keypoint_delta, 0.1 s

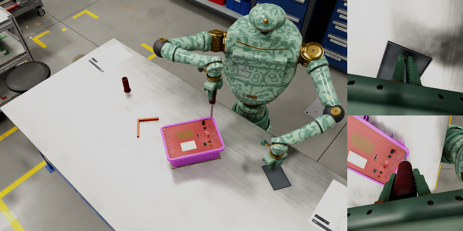R 132 1212 1147, 0 100 0, 53 0 85, 35. L 433 1505 888, 0 100 0, 91 0 41, 6. Base. Camera 1521, -4 76 64, 100 6 0

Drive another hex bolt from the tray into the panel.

R500499500507500511494500490 L502496496495501498505501503 B500500500
